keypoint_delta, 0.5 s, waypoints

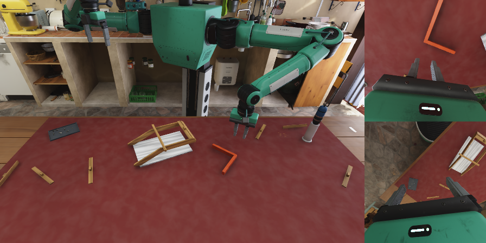R -384 236 934, 0 100 0, 85 0 -52, 110. L 273 582 684, 1 100 0, -90 1 44, 32. Base. Camera 700, 0 60 80, 100 -1 0

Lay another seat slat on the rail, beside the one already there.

R500500499 L685514444494501476505500525 B500500500
